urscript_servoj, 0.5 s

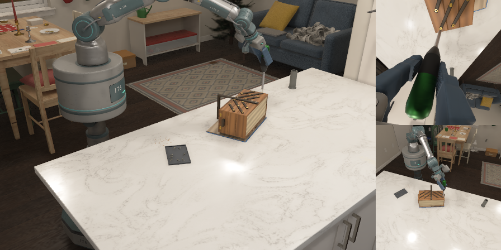R joints -13 59 57 29 41 -55, 825 264 1066, 34 41 -85, -76 65 1, 36. Torso joints 305. Base. Camera 1124 -1556 1674, -31 83 -47, 94 35 -1
servoj([-0.2256, 1.0247, 0.9956, 0.5093, 0.7138, -0.9516])
rq_move(154)
set_torso([0.305])
set_base([0.000, 0.000, 0.0000])

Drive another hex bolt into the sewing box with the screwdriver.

servoj([-0.2250, 1.0301, 1.0048, 0.5156, 0.6995, -0.9621])
rq_move(255)
set_base([0.000, 0.000, 0.0004])
